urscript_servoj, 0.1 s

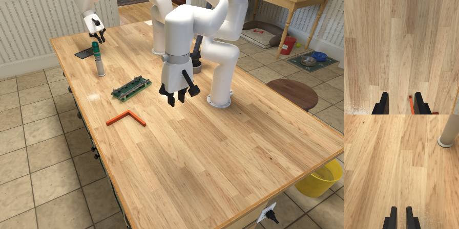R joints 4 15 -36 120 28 78 -142, 428 -449 124, -20 51 -84, 98 14 -14, 12. L joints -33 -15 7 126 2 69 67, 423 500 269, 0 0 -100, 100 7 0, 34. Camera 769 1074 771, -38 -65 -66, -87 50 0
servoj([0.0776, 0.2631, -0.6322, 2.0968, 0.4937, 1.3630, -2.4850]) # right
rq_move(222) # right
servoj([-0.5679, -0.2609, 0.1169, 2.1909, 0.0317, 1.2066, 1.1752]) # left
rq_move(157) # left

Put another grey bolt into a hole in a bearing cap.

servoj([-0.0700, 0.4519, -0.6167, 1.9021, 0.6233, 1.4904, -2.6044]) # right
servoj([-0.5681, -0.2602, 0.1162, 2.1900, 0.0325, 1.2075, 1.1744]) # left
